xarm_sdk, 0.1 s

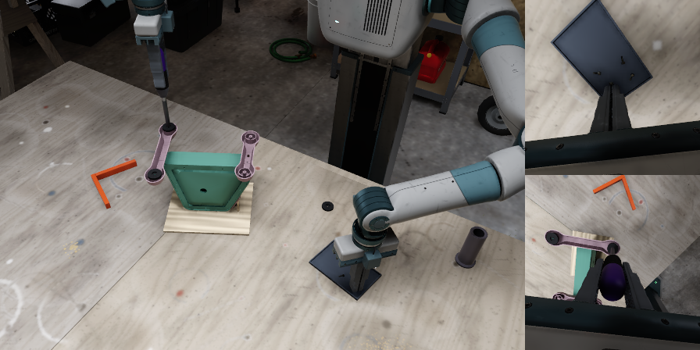R 575 -306 352, 0 0 -100, -86 -52 0, 33. L 625 266 17, 1 1 -100, -73 68 0, 2. Base. Camera 1266 409 976, -61 -38 -70, -53 85 0
right.set_servo_cartesian([575.2, -306.0, 352.4, -179.9, -0.3, -59.0])
right.set_gripper_position(220)
left.set_servo_cartesian([624.8, 266.3, 17.1, 180.0, 0.9, -133.0])
left.set_gripper_position(11)
base.move(0.0, 0.0, 0.0)

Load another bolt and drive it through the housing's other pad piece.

right.set_servo_cartesian([575.0, -305.8, 344.9, -179.9, -0.3, -59.0])
right.set_gripper_position(154)
left.set_servo_cartesian([625.0, 266.1, 16.8, 180.0, 0.9, -133.0])
left.set_gripper_position(0)
base.move(0.0, -0.1, 0.0)
